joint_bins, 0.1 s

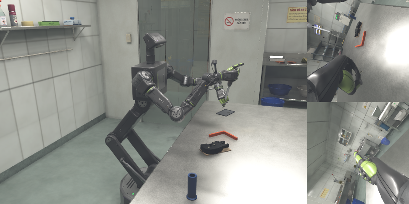R joints 52 12 -28 100 39 -42 106, 597 32 457, 20 96 19, 98 -18 -11, 0, tips 66 94 80, 22 40 72, 5 39 72, -11 37 70, -28 42 72. L joints 33 56 -31 94 93 -58 -77, 523 278 108, 45 -4 -89, -12 99 -11, 0, tips 19 -41 106, 19 -54 107, 6 -45 62, -10 -43 56, -22 -42 51. Torso joints 397. Base. Camera 695 -1679 749, -35 89 -30, 93 36 -2

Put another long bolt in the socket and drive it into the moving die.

128 128 128 128 128 128 128 0 128 128 128 128 128 128 128 128 128 128 128 128 128 128 128 130 123 127 135 123 131 124 0 128 128 128 128 128 128 128 128 128 128 128 128 128 128 128 128 128 128 128
